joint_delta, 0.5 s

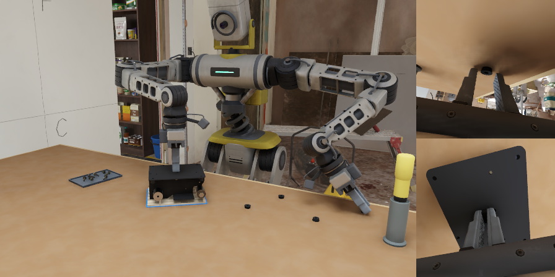R joints 89 9 -99 81 -90 81 -56, 453 17 92, 0 0 -100, 79 62 0, 7. L joints 51 82 -84 112 44 -92 -39, 295 522 19, -11 64 -76, -98 -17 -1, 28. Torso joints 359. Base. Camera 1280 602 418, -84 -48 -23, -50 87 0

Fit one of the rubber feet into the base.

R500499499500500501501493 L498499499497501504498485 B500500500
